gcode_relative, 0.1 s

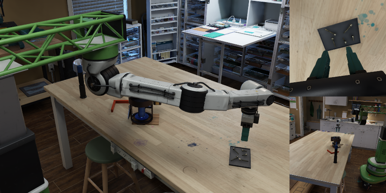R 777 -427 133, 0 0 -100, 92 38 0, 40. Base. Camera -337 -894 896, 64 63 -44, 69 -72 -2

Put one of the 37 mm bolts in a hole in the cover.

G91 G1 X-1.4 Y-0.9 Z-6.0 A0.0 B0.0 C0.3 S34.3
